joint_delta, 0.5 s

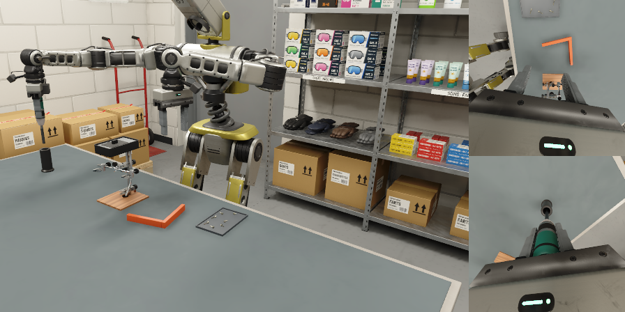R joints 78 71 -71 72 -96 96 -135, 451 -521 231, 0 -1 -100, -72 -70 0, 34. L joints 90 32 -80 90 -90 100 131, 480 131 275, 0 0 -100, 95 -30 0, 62. Torso joints 436. Base. Camera 1419 835 595, -83 -44 -33, -48 88 2

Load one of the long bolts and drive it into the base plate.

R514497506498497521500466 L500501500501500500500500
